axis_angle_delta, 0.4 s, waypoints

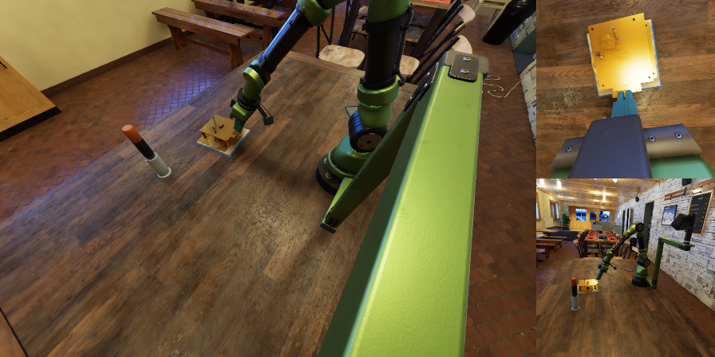R 394 64 90, 40 5 -92, 11 -99 -1, 2. Camera 19 441 534, 30 -46 -83, -84 -55 0

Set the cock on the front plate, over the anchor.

position: 0.0 0.0 -0.8; rotation: 0.29 -0.15 -0.95 0.9; gripper: 0.0
